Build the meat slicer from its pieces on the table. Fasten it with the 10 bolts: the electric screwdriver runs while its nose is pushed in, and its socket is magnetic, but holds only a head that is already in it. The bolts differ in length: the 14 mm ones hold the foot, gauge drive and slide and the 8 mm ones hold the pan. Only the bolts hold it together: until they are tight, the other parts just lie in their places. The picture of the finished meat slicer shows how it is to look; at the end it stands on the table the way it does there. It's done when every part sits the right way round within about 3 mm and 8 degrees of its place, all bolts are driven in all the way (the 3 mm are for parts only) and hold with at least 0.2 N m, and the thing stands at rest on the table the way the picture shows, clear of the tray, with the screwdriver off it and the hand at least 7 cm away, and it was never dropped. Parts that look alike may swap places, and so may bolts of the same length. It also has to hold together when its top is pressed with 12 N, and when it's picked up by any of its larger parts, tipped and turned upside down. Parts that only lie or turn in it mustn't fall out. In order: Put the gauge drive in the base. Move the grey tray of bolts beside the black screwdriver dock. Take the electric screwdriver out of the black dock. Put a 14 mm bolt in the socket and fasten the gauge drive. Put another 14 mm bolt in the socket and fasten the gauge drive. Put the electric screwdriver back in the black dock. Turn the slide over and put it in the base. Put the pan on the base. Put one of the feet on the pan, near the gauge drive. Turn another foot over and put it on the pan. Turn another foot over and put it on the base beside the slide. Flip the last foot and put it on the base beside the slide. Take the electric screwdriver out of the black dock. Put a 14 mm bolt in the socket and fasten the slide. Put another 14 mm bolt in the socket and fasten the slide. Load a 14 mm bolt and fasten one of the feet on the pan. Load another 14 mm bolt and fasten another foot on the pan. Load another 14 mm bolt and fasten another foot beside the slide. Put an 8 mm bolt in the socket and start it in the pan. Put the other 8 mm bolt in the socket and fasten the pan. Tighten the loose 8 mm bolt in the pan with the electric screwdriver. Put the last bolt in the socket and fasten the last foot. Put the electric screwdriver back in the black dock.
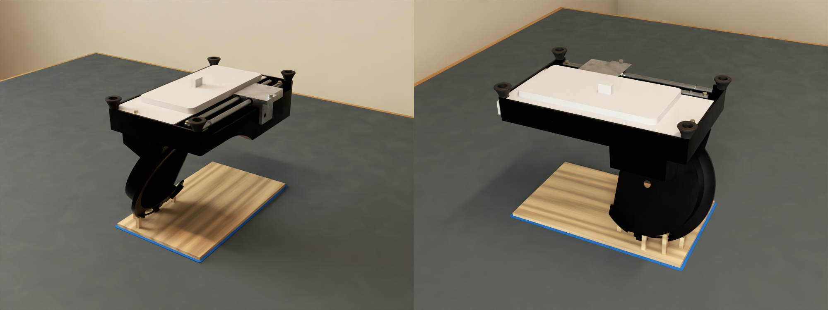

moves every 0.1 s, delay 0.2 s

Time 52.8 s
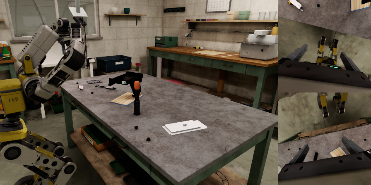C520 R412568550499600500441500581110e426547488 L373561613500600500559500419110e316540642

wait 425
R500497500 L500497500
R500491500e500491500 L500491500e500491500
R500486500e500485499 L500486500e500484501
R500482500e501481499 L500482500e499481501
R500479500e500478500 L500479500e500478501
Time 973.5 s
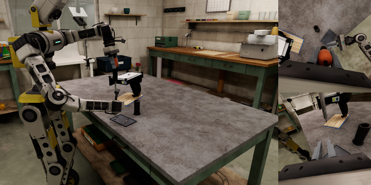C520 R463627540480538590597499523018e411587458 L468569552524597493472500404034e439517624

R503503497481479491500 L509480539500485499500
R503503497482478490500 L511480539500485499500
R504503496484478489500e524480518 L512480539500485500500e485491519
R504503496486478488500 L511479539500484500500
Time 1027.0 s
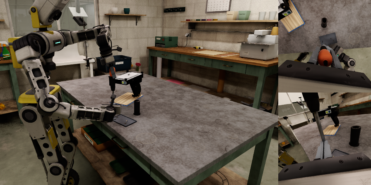C520 R463625540500513599600501499002e401593458 L465582540524597509533500406034e443520606

hold
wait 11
R500500500500500500514
R500500500500500500513
hold
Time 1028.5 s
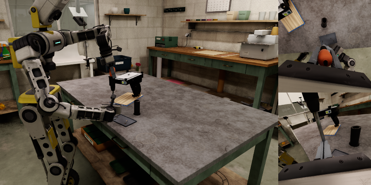C520 R463625540500513599600501500002e401593458 L465582540524597509533500406034e443520607

hold
hold
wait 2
L500497500
L500494499
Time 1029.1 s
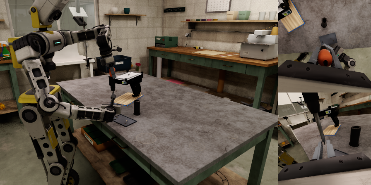C520 R463625540500513599600501500015e401593458 L465582540524597509533500406034e444520607

L500491500
L500490500
L500489500e499491500
L499489499
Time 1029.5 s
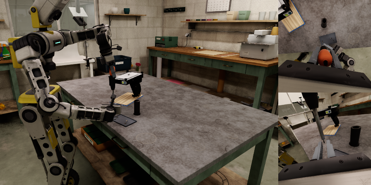C520 R463625540500513599600501500015e401593458 L465580540524597509533500406034e443519607

L499491499
L500494500
hold
L500498500
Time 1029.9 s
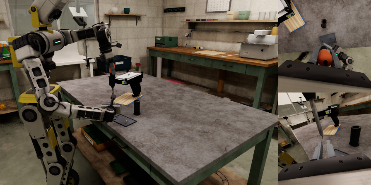C520 R463625540500513599600501500015e401593459 L465576540524597509533500406034e443516606

hold
hold
hold
hold
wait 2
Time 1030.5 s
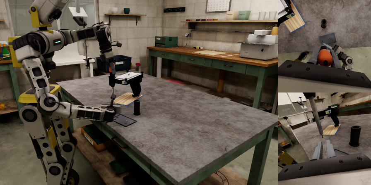C520 R463625540500513599600501500015e401593459 L465576540524597509533500406034e443516607

hold
hold
hold
hold
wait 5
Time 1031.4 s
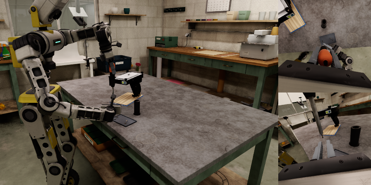C520 R463625540500513599600501500015e401593459 L465576540524597509533500406034e443516607

hold
hold
hold
hold
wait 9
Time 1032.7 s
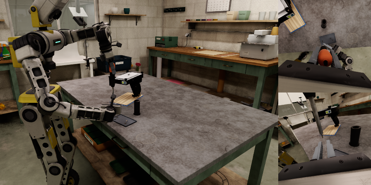C520 R463625540500513599600501500015e401593459 L465576540524597509533500406034e443516607

hold
hold
hold
hold
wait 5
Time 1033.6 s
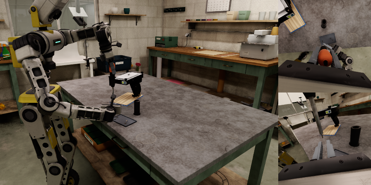C520 R463625540500513599600501500015e401593459 L465576540524597509533500406034e443516607

hold
hold
hold
hold
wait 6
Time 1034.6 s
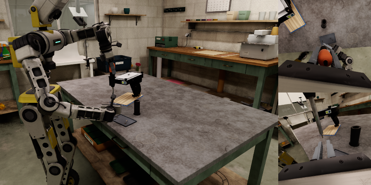C520 R463625540500513599600501500015e401593459 L465576540524597509533500406034e443516607

hold
hold
hold
hold
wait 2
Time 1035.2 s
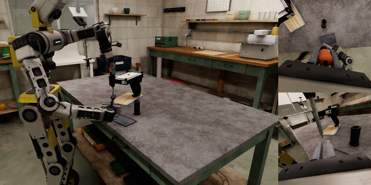C520 R463625540500513599600501500015e401593459 L465576540524597509533500406034e443516607

hold
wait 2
R498499501500498500500 L500497502
R496500501499495500500 L502494505
R492500501497490499500 L504488511
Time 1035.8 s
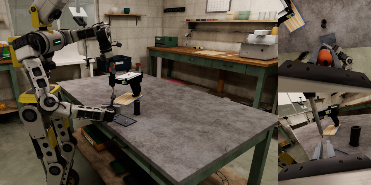C520 R463625540500513599600501500015e401593459 L465575540524597509533500406034e443516607

R487501501494484499500 L507482519
R482502500492478498503 L510477526
R478502500492473498500 L512475531
R477502499491471497500 L514475535
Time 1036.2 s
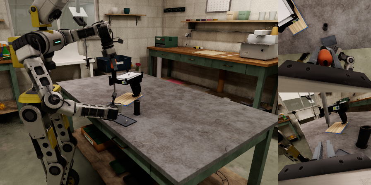C520 R458625540481519596598500519015e405591460 L467570546524597509533500406034e442514611

R477502498491471495500 L515477537
R478502497492471494503 L517479539e487493528
R478501497492470494495 L517482541
R479501497493470493500 L518483542
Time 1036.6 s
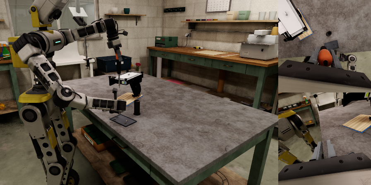C520 R448627540445533577581499559018e417585465 L474559562524597508533500406034e438511624

R480502497494470492500e518486520 L518485542
R481503497495471491500 L518487542
R482502496496471491500 L518488542
R482501496497470491500e511490516 L517489542e488500518
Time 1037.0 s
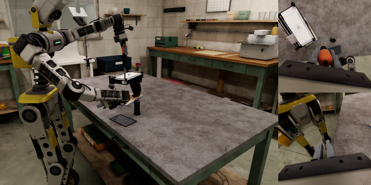C520 R439627539422547541546499589013e426581474 L482553581524597508533500406034e432510636

R483501496498470490500e515483513 L517490542
R484501496499471490503e515481511 L518491542
R485502496500471491500e514481512 L519492543
R487502497502471491496 L519493544
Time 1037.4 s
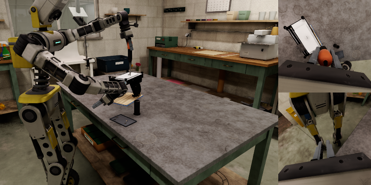C520 R431628537420560503503499600013e431575481 L490548600524597508533500406034e427511644

R489500498503471490500e511482513 L519494545
R492499499504471491500 L519495544
R499500499504471492500 L517496544
R507500499505471492500e506488513 L517497544
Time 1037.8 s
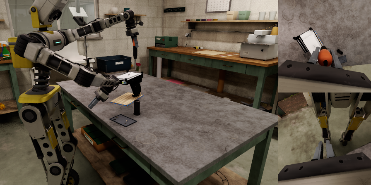C520 R426629535436572472459499591012e437568486 L498546619524597508533500406034e424512648

R514500499507471492500 L518498545
R518500499508471494503 L518501542
R520501498508471495500 L515504536
R520500499508471495500 L512507527
